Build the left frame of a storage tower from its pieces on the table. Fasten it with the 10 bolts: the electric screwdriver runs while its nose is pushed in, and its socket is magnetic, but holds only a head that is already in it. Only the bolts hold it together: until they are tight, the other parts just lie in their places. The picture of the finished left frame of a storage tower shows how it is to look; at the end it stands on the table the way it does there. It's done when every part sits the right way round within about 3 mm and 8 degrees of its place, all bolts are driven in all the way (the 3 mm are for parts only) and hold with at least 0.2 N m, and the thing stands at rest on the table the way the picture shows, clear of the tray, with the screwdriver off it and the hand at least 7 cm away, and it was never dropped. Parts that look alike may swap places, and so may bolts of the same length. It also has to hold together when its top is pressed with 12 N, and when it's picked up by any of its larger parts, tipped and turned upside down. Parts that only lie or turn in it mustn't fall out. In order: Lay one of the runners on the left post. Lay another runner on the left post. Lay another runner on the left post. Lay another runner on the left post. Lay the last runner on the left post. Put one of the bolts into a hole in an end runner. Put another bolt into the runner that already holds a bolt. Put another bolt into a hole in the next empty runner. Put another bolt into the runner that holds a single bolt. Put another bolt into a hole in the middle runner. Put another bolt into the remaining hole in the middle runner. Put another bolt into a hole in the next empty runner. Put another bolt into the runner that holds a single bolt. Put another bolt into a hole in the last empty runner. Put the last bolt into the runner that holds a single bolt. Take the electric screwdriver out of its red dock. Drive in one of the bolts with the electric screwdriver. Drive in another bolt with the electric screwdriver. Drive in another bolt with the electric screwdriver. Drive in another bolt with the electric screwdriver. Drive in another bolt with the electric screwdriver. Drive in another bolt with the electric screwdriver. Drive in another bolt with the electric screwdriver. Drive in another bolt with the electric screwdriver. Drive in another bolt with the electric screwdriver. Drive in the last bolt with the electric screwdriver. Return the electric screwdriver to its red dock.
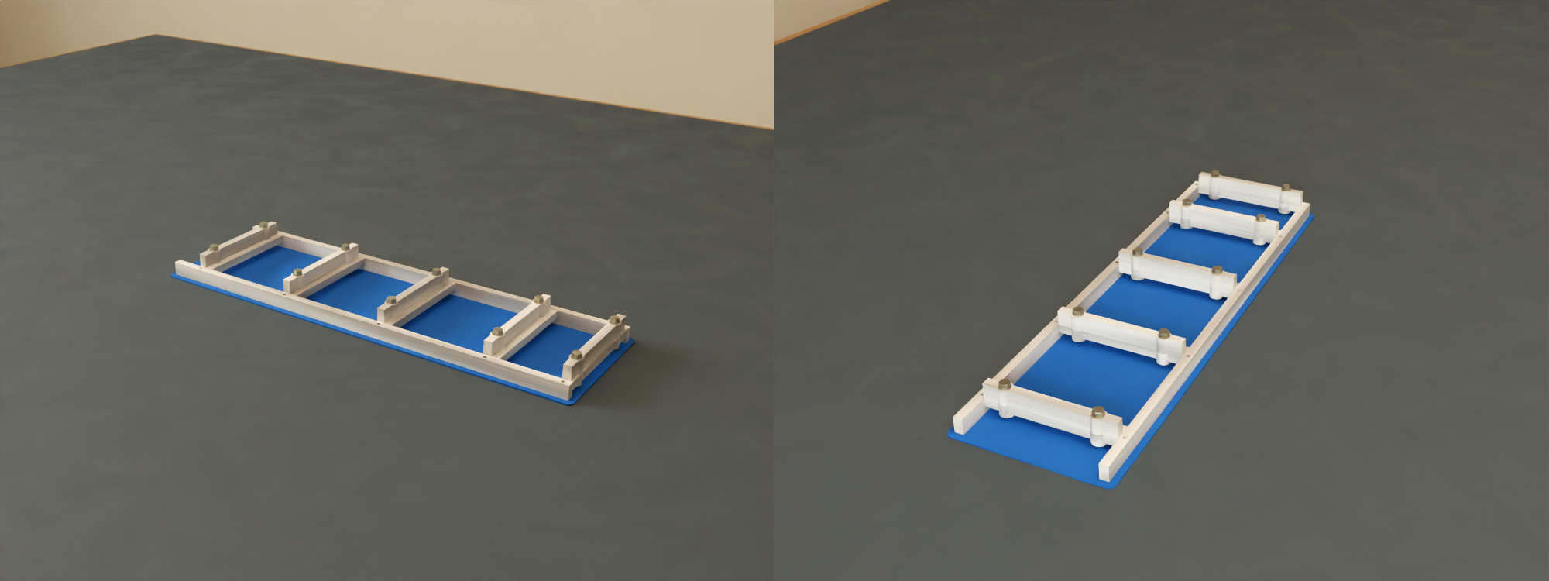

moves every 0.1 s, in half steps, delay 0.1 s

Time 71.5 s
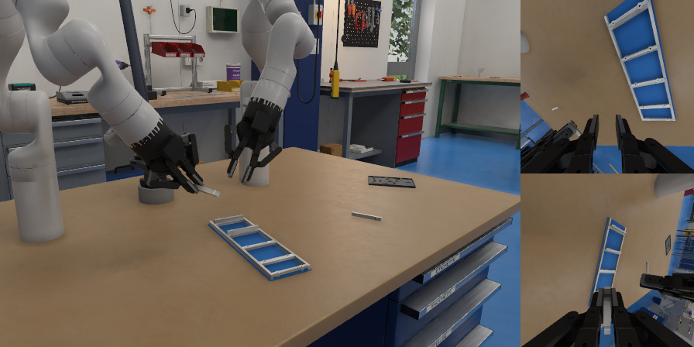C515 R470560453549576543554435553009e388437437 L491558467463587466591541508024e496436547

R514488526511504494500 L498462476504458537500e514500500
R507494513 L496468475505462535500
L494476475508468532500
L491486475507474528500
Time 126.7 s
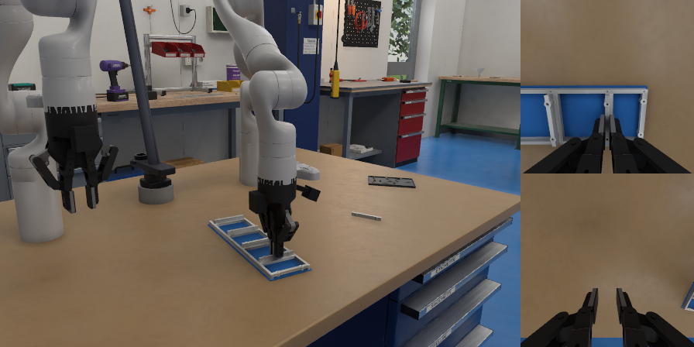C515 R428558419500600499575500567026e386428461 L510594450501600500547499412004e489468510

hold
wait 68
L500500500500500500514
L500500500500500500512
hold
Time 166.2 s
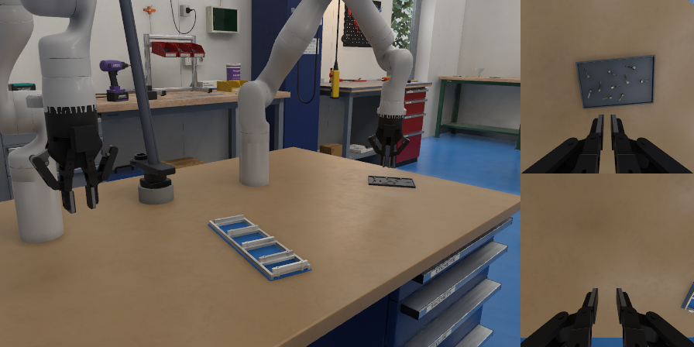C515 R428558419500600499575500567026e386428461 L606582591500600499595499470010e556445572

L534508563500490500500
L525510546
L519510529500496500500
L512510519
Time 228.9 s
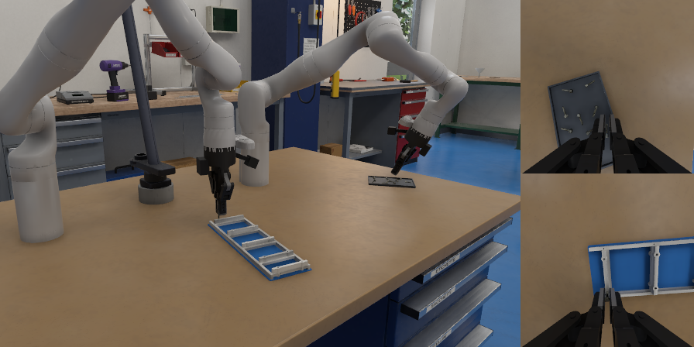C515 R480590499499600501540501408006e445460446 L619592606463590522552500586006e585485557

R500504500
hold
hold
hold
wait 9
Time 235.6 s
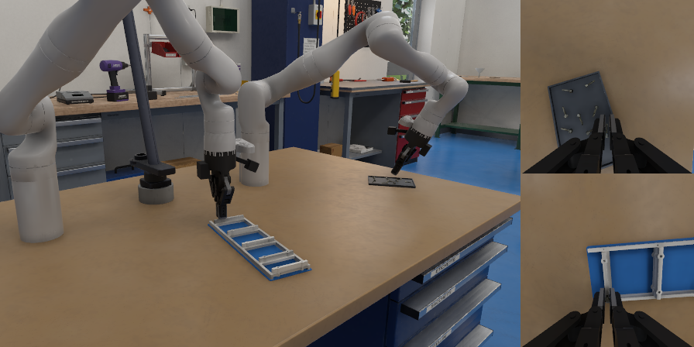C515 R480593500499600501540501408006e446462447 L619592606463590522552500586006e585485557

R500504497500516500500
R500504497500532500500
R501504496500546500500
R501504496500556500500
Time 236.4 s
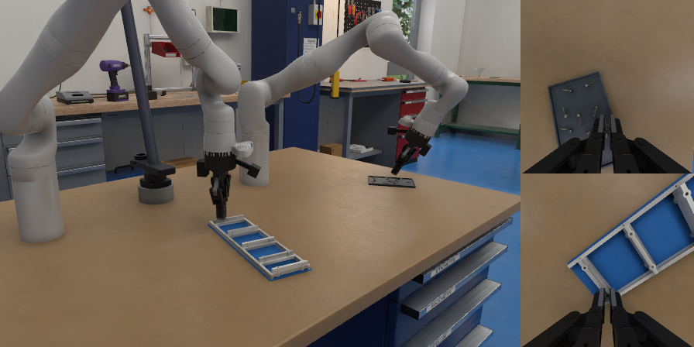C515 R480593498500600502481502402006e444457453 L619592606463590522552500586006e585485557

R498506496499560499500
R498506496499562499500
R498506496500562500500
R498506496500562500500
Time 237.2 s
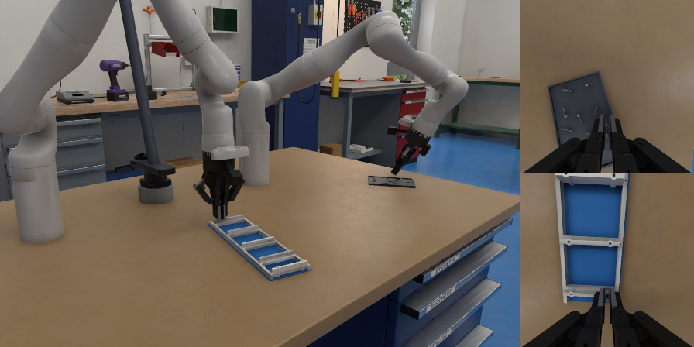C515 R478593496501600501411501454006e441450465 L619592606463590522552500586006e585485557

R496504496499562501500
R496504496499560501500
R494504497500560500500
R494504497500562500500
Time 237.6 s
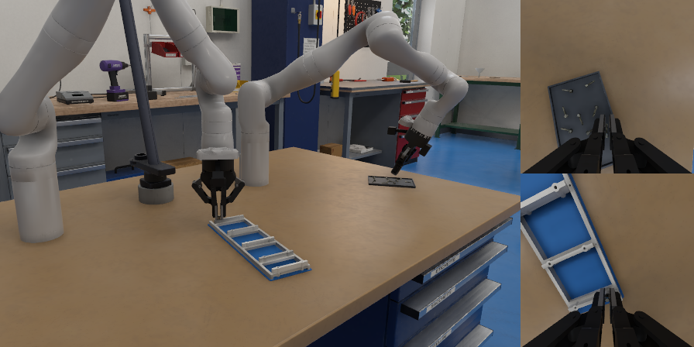C515 R477593496501600501400501497006e440448470 L619592606463590522552500586006e585485557

R496504499499562501500
R496504499499560501500
R496504499499560501500
R494504500499562501500
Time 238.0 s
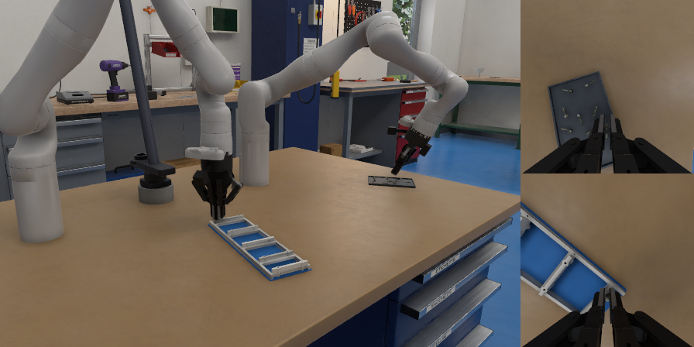C515 R476593496501600500408501540006e439446475 L619592606463590522552500586006e585485557

R496504502499562501500
R496502502499560499500
R494502503500560500500
R494502503500556500500
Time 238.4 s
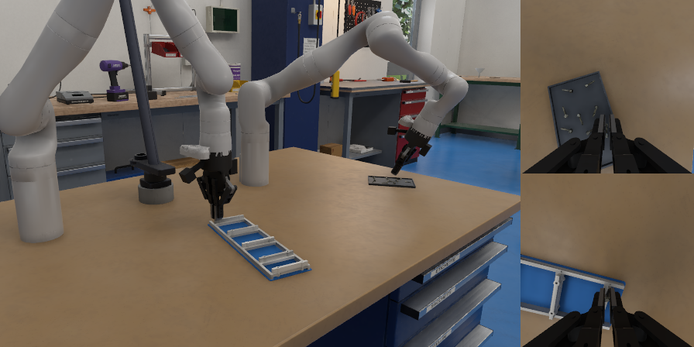C515 R475593497502600499435502576006e438445481 L619592606463590522552500586006e585485557

R497502503499546501500
R497502503499530501500
R496502502501514501500
R497502500
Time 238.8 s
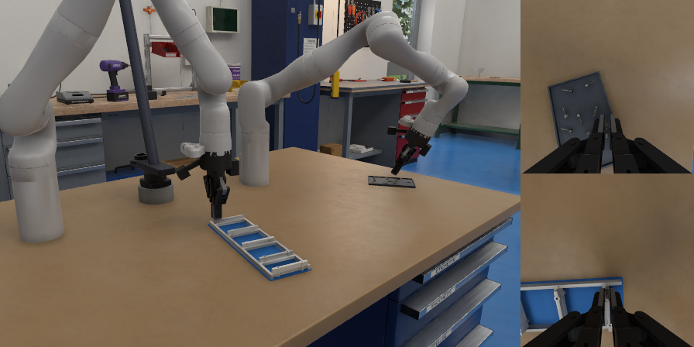C515 R475593497501600499460502592006e437445486 L619592606463590522552500586006e585485557

hold
hold
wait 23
R497502500499500501500
R499502501499508501500
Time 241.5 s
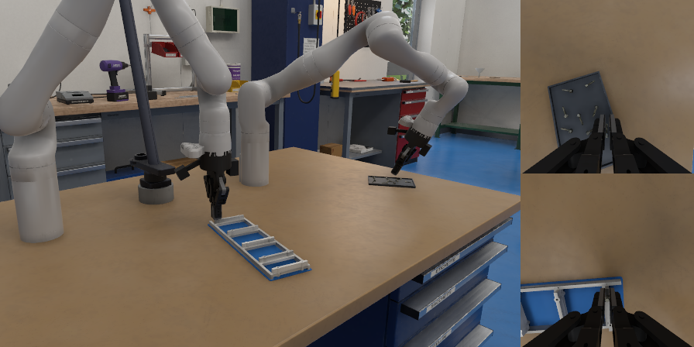C515 R475593497501600499461501592006e437445485 L619592606463590522552500586006e585485557

R497504503499520501500
R497504503500538500500
R496504504500552500500
R496504504501560501500
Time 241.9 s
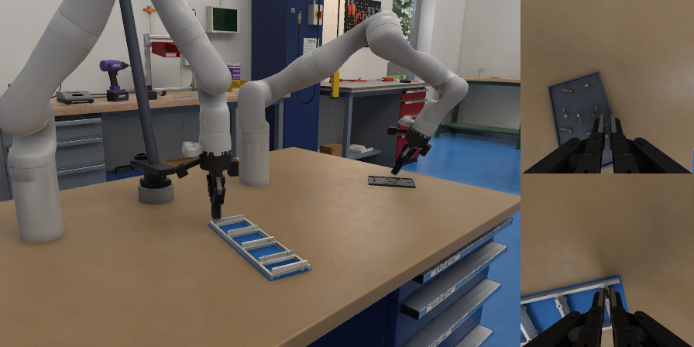C515 R474593498501600498475502597006e437445488 L619592606463590522552500586006e585485557

R497504506501562501500
R499504504501562501500
R499504504499562501500e498504537
R499504504499562501500
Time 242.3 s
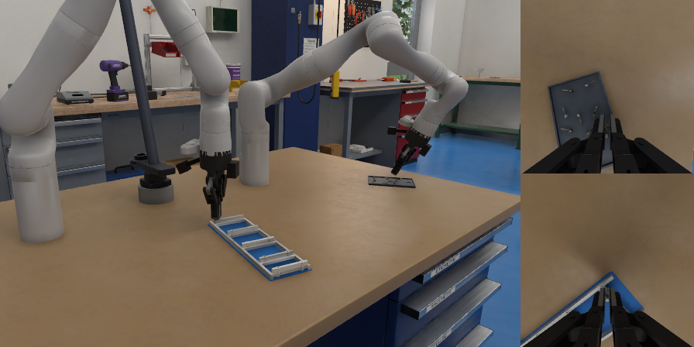C515 R474593499500600499526501597006e436444493 L619592606463590522552500586006e585485557

R499504504500560500500
R500504503501560501500
R500504503501562501500
R502504504499562501500
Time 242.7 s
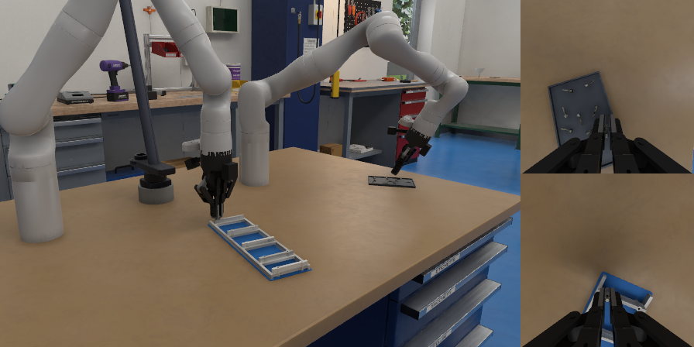C515 R475593500499600499565501576006e436445499 L619592606463590522552500586006e585485557

R502504504499562501500
R503504503500562500500
R503504503500562500500
R503504503500562500500
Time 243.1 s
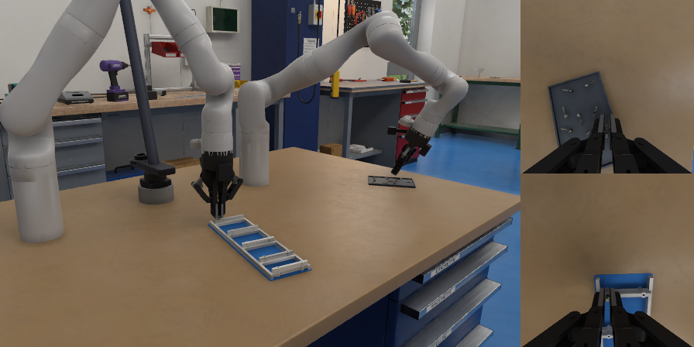C515 R476593501499600499592501539006e435446504 L619592606463590522552500586006e585485557

R503504503500562500500
R503504503500562500500
R503504503501562501500
R503504500501562501500
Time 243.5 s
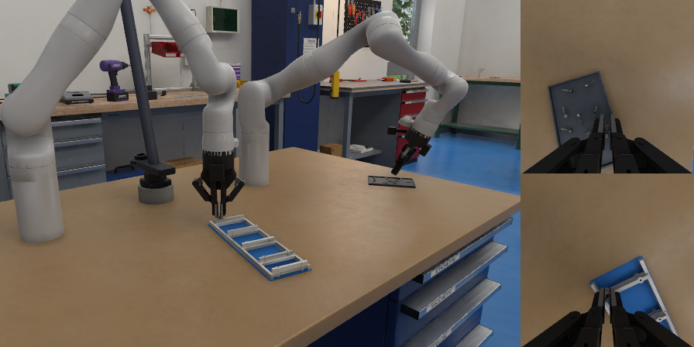C515 R477593501499600499600501500006e435447510 L619592606463590522552500586006e585485557

R503504500500560500500
R503504500500560500500
R504504498500562500500
R504504498500562500500
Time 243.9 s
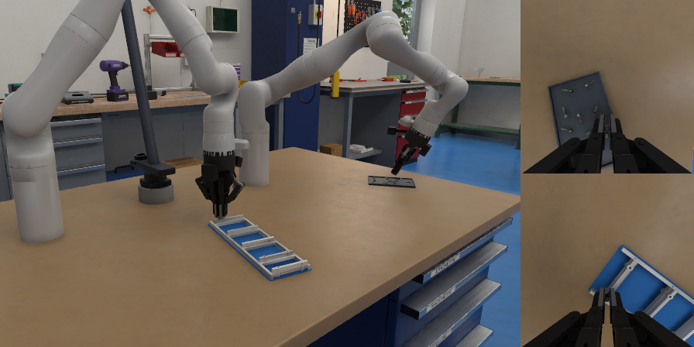C515 R479593501499600501587501451006e435448515 L619592606463590522552500586006e585485557

R504504498500562500500
R504504498500562500500
R503504497500562500500
R503502497500562500500
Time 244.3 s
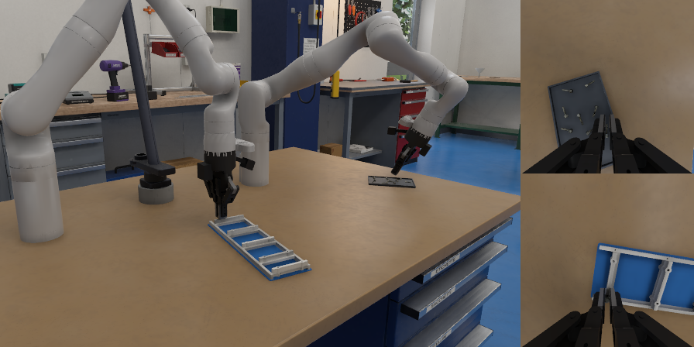C515 R479593500499600502556502417006e434450520 L619592606463590522552500586006e585485557

R503502497499562501500e500518538
R501502499499562501500
R500502497500560500500
R500502497500552500500
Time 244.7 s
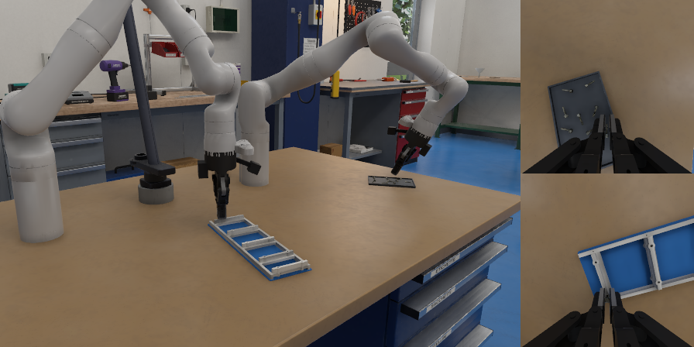C515 R480593499499600501514502401006e434454527 L619592606463590522552500586006e585485557

R501502499500540500500
R500502500500524500500
R500502500500510500500
hold
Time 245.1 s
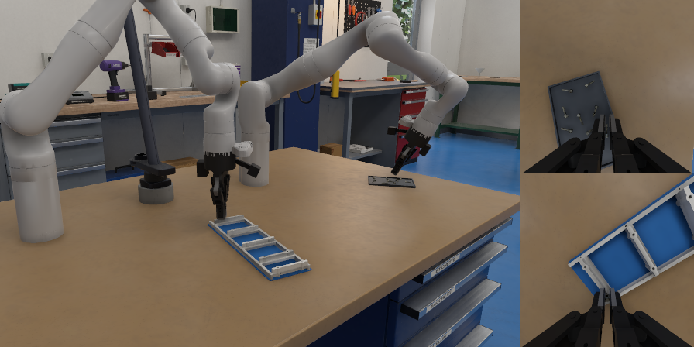C515 R480593498500600502489502401006e434455530 L619592606463590522552500586006e585485557

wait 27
R501502501500500500514
R501502501500500500508
hold
hold
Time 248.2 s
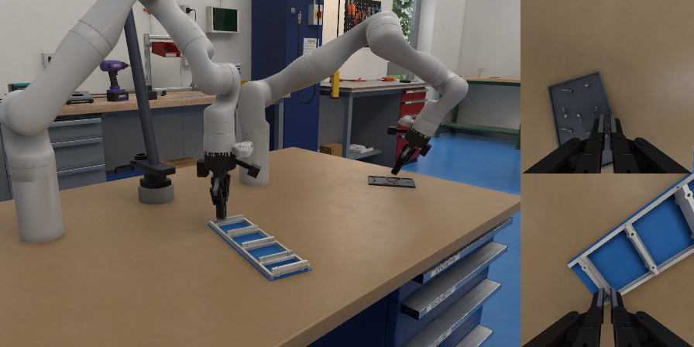C515 R480593498500600501488501401018e434456530 L619592606463590522552500586006e585485557

R501498499
R500494500
R500488500
R501480501
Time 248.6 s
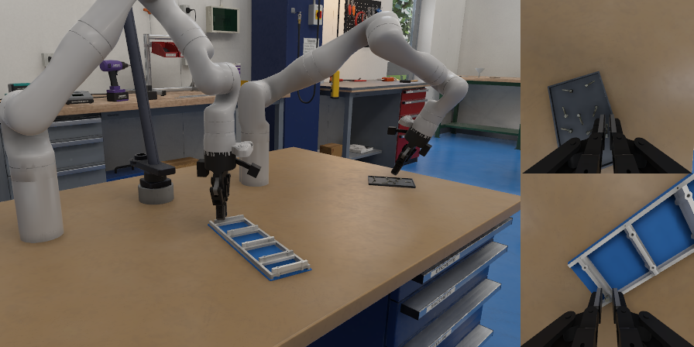C515 R480592498500600502488502401014e434456530 L619592606463590522552500586006e585485557

R503476500
R501476499
R500480500
R500484500
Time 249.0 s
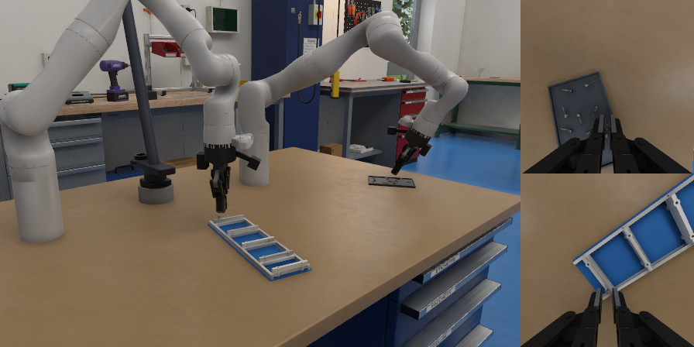C515 R480587498500600502488502401014e431453530 L619592606463590522552500586006e585485557

hold
R500496500
hold
hold
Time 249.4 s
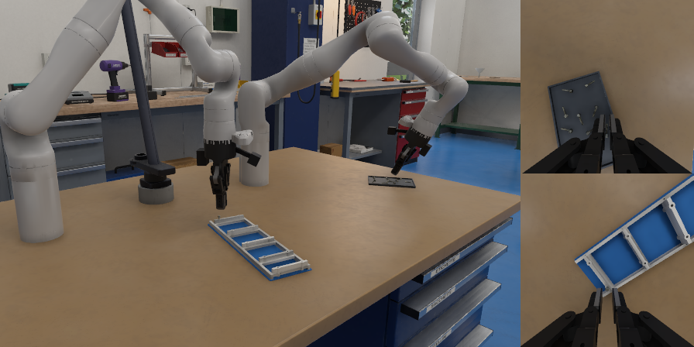C515 R480586498500600502488502401014e430452530 L619592606463590522552500586006e585485557

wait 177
L501502499
L503504497500502500500
L504508496
L507508496500502500500
L507508496500502500500e503512491
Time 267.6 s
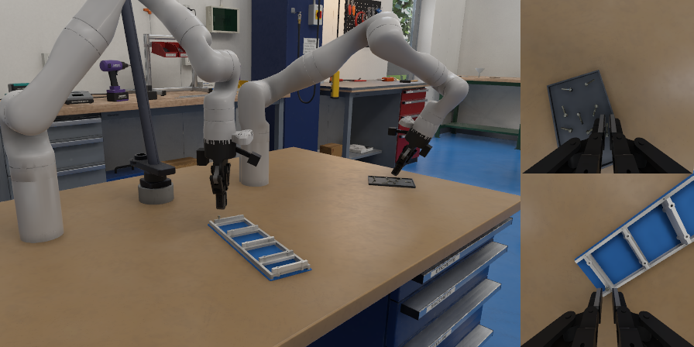C515 R480586498500600502488502401014e430452530 L619593605463590523552500585006e586485557

L503508497
L501508499
L501508501
L501508501
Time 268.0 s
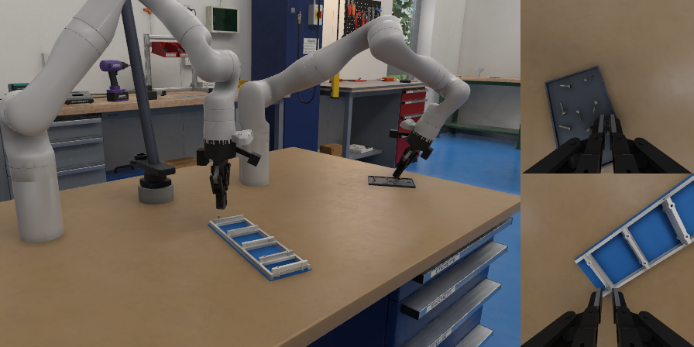C515 R480586498500600502488502401014e430452530 L620595604463590523553500585006e586487556

L500508500
L500508500
L499508501
L500500500
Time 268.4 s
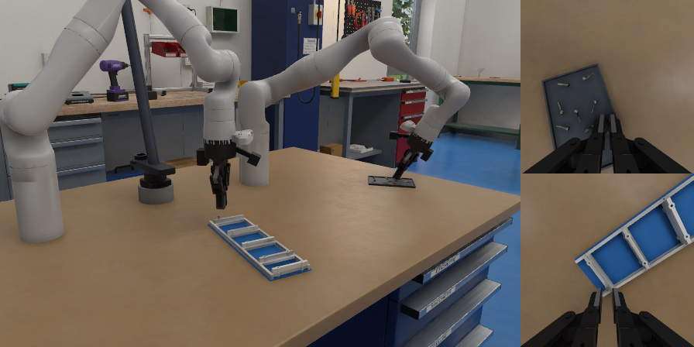C515 R480586498500600502488502401014e430452530 L620596604463590523553500585006e587488556

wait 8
L499500501500500500495
hold
hold
hold
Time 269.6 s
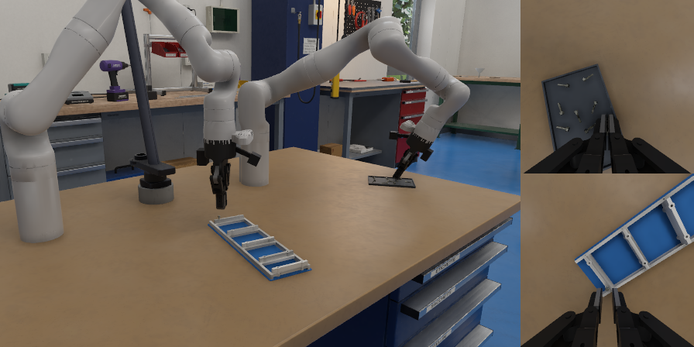C515 R480586498500600502488502401014e430452530 L620596605463590523553500585002e587488556

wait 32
L500494500
L500486500
L501478499
L501476499
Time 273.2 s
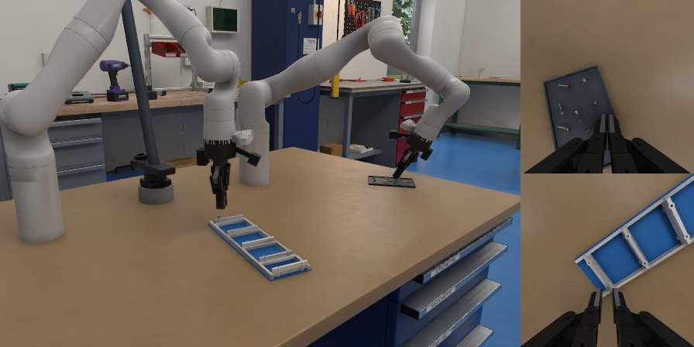C515 R480586498500600502488502401014e430452530 L620595605464590523553500585002e586487556

L500474500
L501474501
L503480508
L508486515
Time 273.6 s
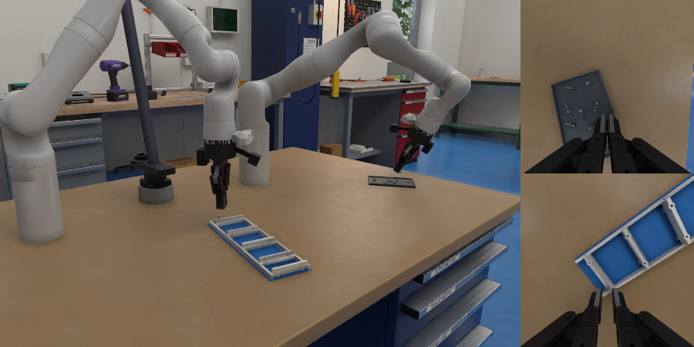C515 R480586498500600502488502401014e430452530 L620590604464590523553500585002e585484556

L512492522
L516498524
L514502526
L515502528
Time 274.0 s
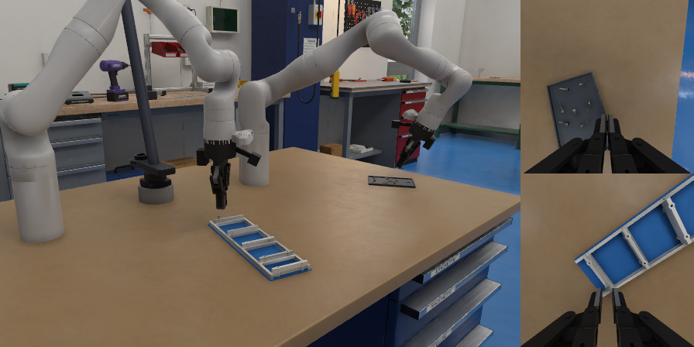C515 R480586498500600502488502401014e430452530 L623588609464590523553500585002e586484560

L515500528
L514502529
L514502526
L512502522
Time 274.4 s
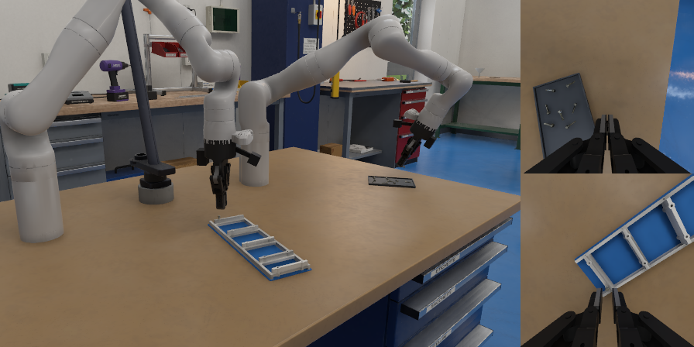C515 R480586498500600502488502401014e430452530 L626588615463590523553500585002e589486565

L509506514
L506510508
L503512503
L499512501e501508493
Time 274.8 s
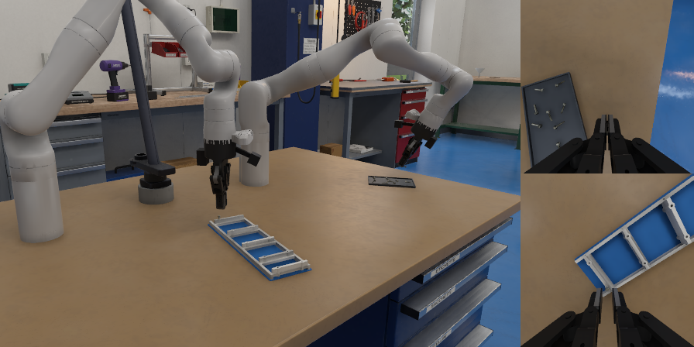C515 R480586498500600502488502401014e430452530 L628589618463590523553500585002e591488568

L499512501
L500514500
L503514500
L501514501
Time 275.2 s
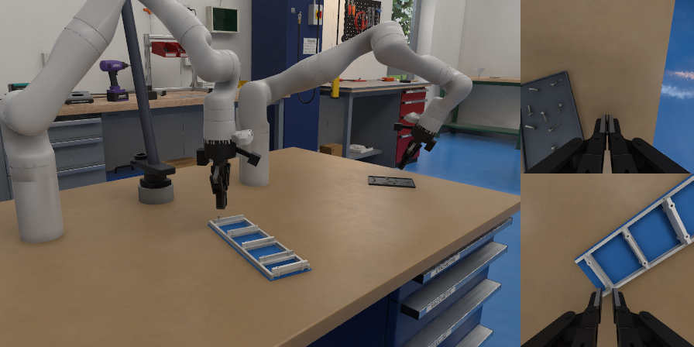C515 R480586498500600502488502401014e430452530 L628592618463590523553500585002e592490567

L500512500
L499514501
L500514500
L500512500
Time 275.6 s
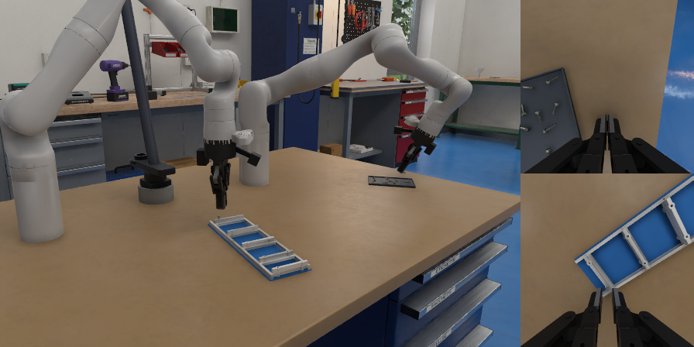C515 R480586498500600502488502401014e430452530 L628595618463590523553500585002e593492568

L501508499
L501508499
hold
L500502500500500500514
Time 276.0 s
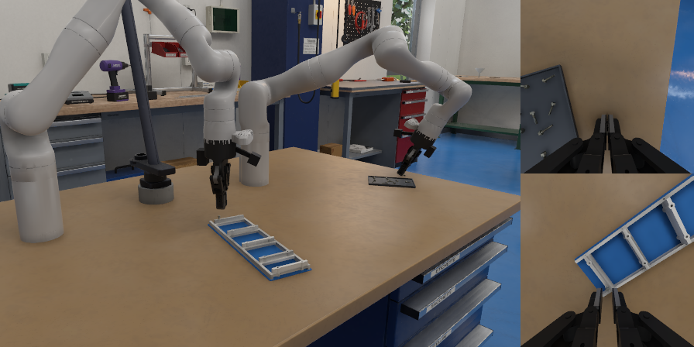C515 R480586498500600502488502401014e430452530 L628597618463590523553500585002e593493568

L500500500500500500503
L499500499498500496500
L497500500493500487500
L494498503485500478500e475442501
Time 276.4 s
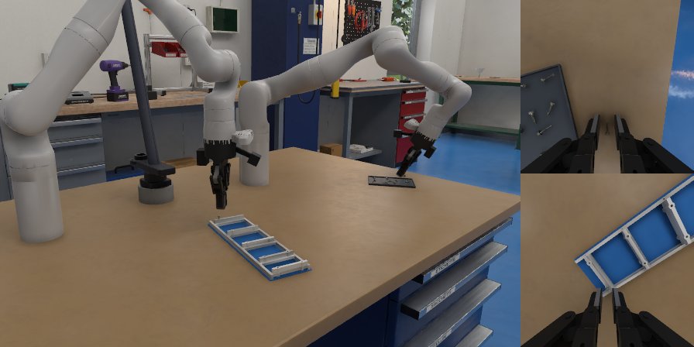C515 R480586498500600502488502401014e430452530 L628597618464591523553500585015e593492567

L495498506481500468500e468432502
L495498506478500462500
L495496506478500462500
L490494507481500468500
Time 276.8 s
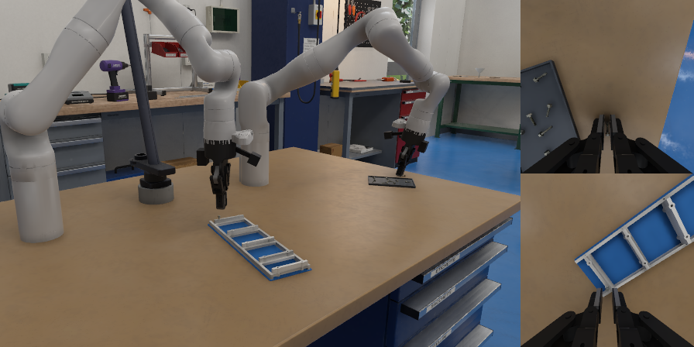C515 R480586498500600502488502401014e430452530 L627597619484598510553500585008e586478569

L494496500487500476500
L499496501494500489500
hold
hold
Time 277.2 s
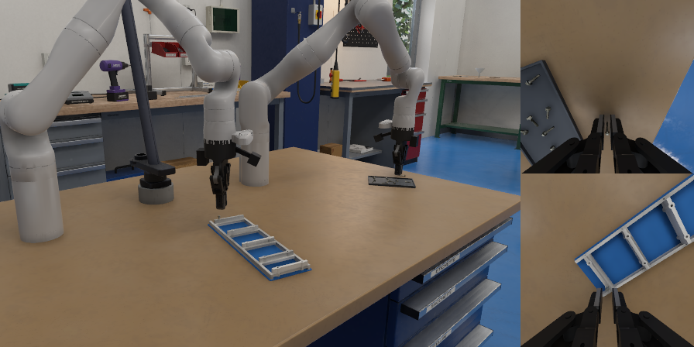C515 R480586498500600502488502401014e430452530 L626596620501600500553499585008e581467577

hold
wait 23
L501500499
L504500496500498500500
L505500494
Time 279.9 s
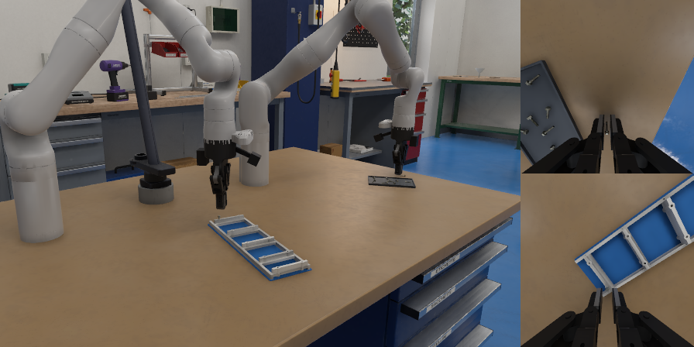C515 R480586498500600502488502401014e430452530 L626596620501600500553499585008e581467577

L506502497500498500500
L503506500
L501508501
L500508500
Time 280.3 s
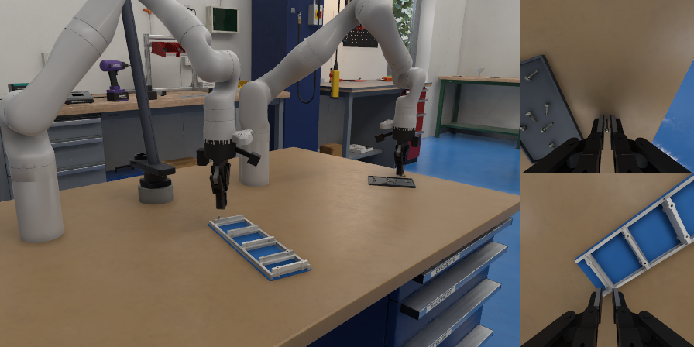C515 R480586498500600502488502401014e430452530 L627597619501600500552499585008e581468577

L500508500
L500508500
L500508500
L499500499
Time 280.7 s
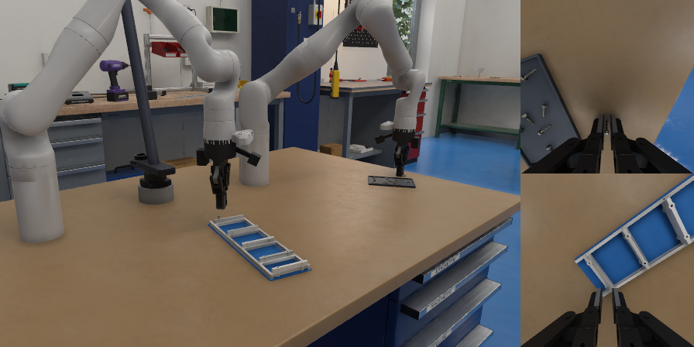C515 R480586498500600502488502401014e430452530 L627598619501600500552499585008e582468577

hold
hold
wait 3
L500500500500500500492
hold
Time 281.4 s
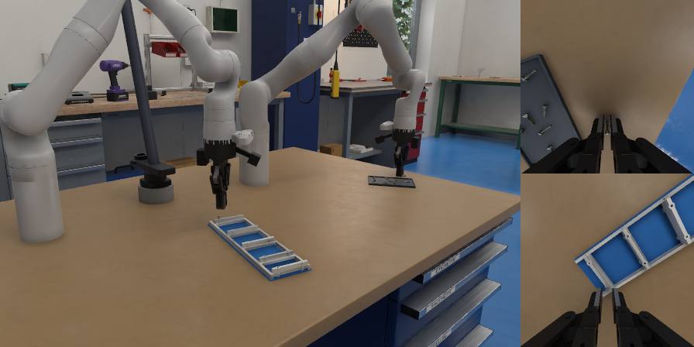C515 R480586498500600502488502401014e430452530 L627598619501600500552499585008e582468577

hold
hold
hold
hold
hold
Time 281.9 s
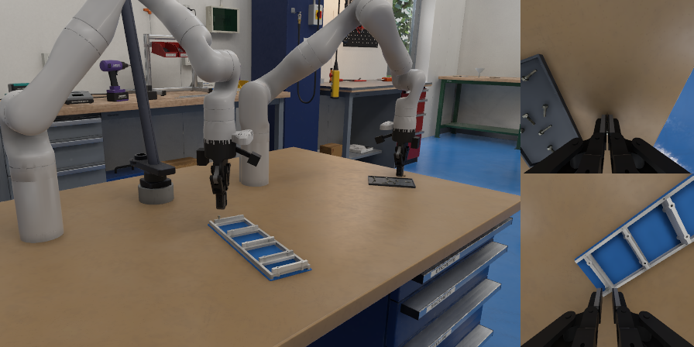C515 R480586498500600502488502401014e430452530 L627598619501600500552499585002e582468577

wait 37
R503498500501494499500 L499494499
R506498500501488499500 L500488497
R508496497503482497500 L498480493500502500500
R513496498501474496500 L493476487499506501500
